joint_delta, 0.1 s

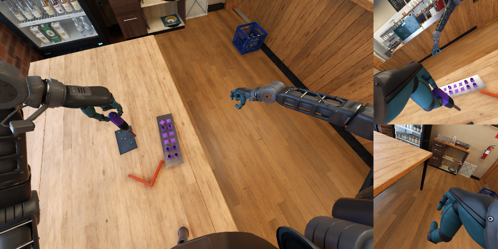R joints 89 73 -115 96 87 -28 26, 551 -384 76, -6 26 -96, 100 5 -5, 20, tips 17 23 107, 17 71 108, 7 44 74, -10 40 66. L joints 51 41 -25 112 88 -98 -21, 471 170 330, 0 0 -100, -26 97 0, 15, tips 15 -26 124, 16 -65 125, 7 -45 63, -11 -43 56. Torso joints 321. Base. Head -15 66. Camera 217 -15 702, 40 -10 -91, -25 -97 0

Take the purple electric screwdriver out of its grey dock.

R500500500500501499498501t499500500i500500500m500500500r500500500 L500500501502500500501485t504467487i506532486m500500500r500500500 B498516466 E500500
